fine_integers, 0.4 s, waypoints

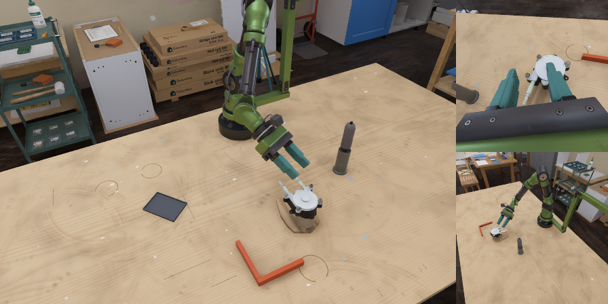R 434 -35 155, 78 36 -51, 42 -91 -1, 46. Camera 960 -464 783, -70 30 -65, 42 90 -4
43407,-3511,15538,-25003,-5461,-14160,4631

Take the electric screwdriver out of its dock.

41876,-7960,18770,-28367,-6191,-8355,5231
